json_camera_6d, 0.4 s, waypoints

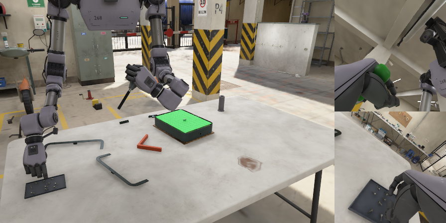R -494 261 978, 2 93 37, 38 34 -86, 2, tips 15 34 109, 22 58 110, 5 44 74, -11 40 66, -27 37 60. L -162 -177 1000, -84 -36 41, 21 49 85, 5, tips 14 -20 127, 19 -35 117, 5 -44 78, -11 -39 76, -27 -36 73. Base. Camera 641, -1 -93 -37
{"right": {"position": [-0.494, 0.261, 0.978], "rotation": [0.925, -0.154, 0.346, 0.378, 0.335, -0.863], "gripper": 0.002, "thumb": [0.015, 0.034, 0.109], "index": [0.022, 0.058, 0.110], "middle": [0.005, 0.044, 0.074], "ring": [-0.011, 0.040, 0.066], "little": [-0.027, 0.037, 0.060]}, "left": {"position": [-0.162, -0.177, 1.000], "rotation": [0.505, -0.794, 0.339, 0.206, 0.492, 0.846], "gripper": 0.005, "thumb": [0.014, -0.020, 0.127], "index": [0.019, -0.035, 0.117], "middle": [0.005, -0.044, 0.078], "ring": [-0.011, -0.039, 0.076], "little": [-0.027, -0.036, 0.073]}, "base": [0.000, 0.000, 0.000]}

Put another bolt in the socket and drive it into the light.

{"right": {"position": [-0.492, 0.285, 0.986], "rotation": [0.925, -0.150, 0.348, 0.379, 0.333, -0.863], "gripper": 0.002, "thumb": [0.015, 0.035, 0.109], "index": [0.022, 0.059, 0.110], "middle": [0.005, 0.044, 0.074], "ring": [-0.011, 0.040, 0.066], "little": [-0.027, 0.037, 0.060]}, "left": {"position": [-0.162, -0.178, 0.999], "rotation": [0.502, -0.794, 0.342, 0.209, 0.495, 0.843], "gripper": 0.000, "thumb": [0.014, -0.026, 0.127], "index": [0.020, -0.035, 0.116], "middle": [0.005, -0.044, 0.074], "ring": [-0.011, -0.040, 0.066], "little": [-0.028, -0.038, 0.059]}, "base": [0.000, 0.000, 0.000]}
